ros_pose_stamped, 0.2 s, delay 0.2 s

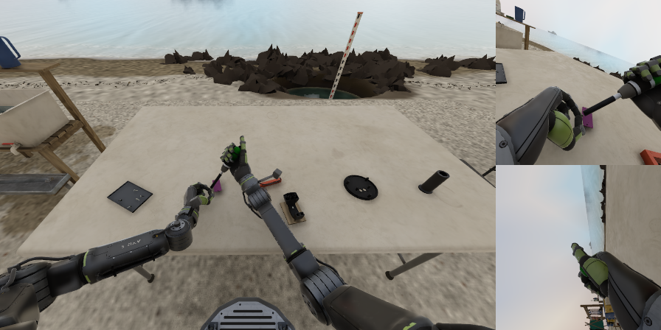R 576 87 213, 18 68 71, 96 2 -26, 0, tips 66 95 80, 22 45 81, 6 36 72, -11 34 69, -29 47 76. L 511 144 39, 64 -56 -52, -72 -68 -14, 0, tips 18 -41 106, 19 -53 107, 7 -45 63, -10 -43 56, -22 -42 51. Base. Head 0 45. Camera 104 2 590, 71 0 -71, 0 -100 0
right_pose: {position: {x: 0.5764, y: 0.0866, z: 0.2129}, orientation: {x: -0.340, y: -0.171, z: -0.611, w: 0.694}}
right_gripper: {position: 0.0000}
right_thumb: {thumb_x: 0.0660, thumb_y: 0.0947, thumb_z: 0.0797}
right_index: {index_x: 0.0216, index_y: 0.0446, index_z: 0.0811}
right_middle: {middle_x: 0.0055, middle_y: 0.0364, middle_z: 0.0717}
right_ring: {ring_x: -0.0114, ring_y: 0.0338, ring_z: 0.0687}
right_little: {little_x: -0.0289, little_y: 0.0470, little_z: 0.0757}
left_pose: {position: {x: 0.5111, y: 0.1442, z: 0.0392}, orientation: {x: 0.786, y: -0.376, z: 0.472, w: 0.134}}
left_gripper: {position: 0.0000}
left_thumb: {thumb_x: 0.0185, thumb_y: -0.0411, thumb_z: 0.1057}
left_index: {index_x: 0.0192, index_y: -0.0534, index_z: 0.1072}
left_middle: {middle_x: 0.0067, middle_y: -0.0448, middle_z: 0.0625}
left_ring: {ring_x: -0.0100, ring_y: -0.0435, ring_z: 0.0557}
left_little: {little_x: -0.0218, little_y: -0.0418, little_z: 0.0508}
base: {forward: 0.0000, left: 0.0000, turn_left: 0.000}
head: {pan: 0.001, tilt: 0.786}

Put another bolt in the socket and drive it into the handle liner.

right_pose: {position: {x: 0.5756, y: 0.0898, z: 0.2098}, orientation: {x: -0.341, y: -0.171, z: -0.611, w: 0.694}}
right_thumb: {thumb_x: 0.0640, thumb_y: 0.0955, thumb_z: 0.0801}
right_index: {index_x: 0.0216, index_y: 0.0446, index_z: 0.0792}
right_middle: {middle_x: 0.0055, middle_y: 0.0374, middle_z: 0.0696}
right_ring: {ring_x: -0.0115, ring_y: 0.0349, ring_z: 0.0675}
right_little: {little_x: -0.0290, little_y: 0.0476, little_z: 0.0755}
left_pose: {position: {x: 0.5110, y: 0.1441, z: 0.0399}, orientation: {x: 0.786, y: -0.376, z: 0.472, w: 0.133}}
left_thumb: {thumb_x: 0.0192, thumb_y: -0.0457, thumb_z: 0.1032}
left_index: {index_x: 0.0200, index_y: -0.0489, index_z: 0.1046}
left_middle: {middle_x: 0.0067, middle_y: -0.0446, middle_z: 0.0632}
left_ring: {ring_x: -0.0104, ring_y: -0.0430, ring_z: 0.0556}
left_little: {little_x: -0.0211, little_y: -0.0409, little_z: 0.0517}
base: {forward: 0.0000, left: -0.0001, turn_left: 0.000}
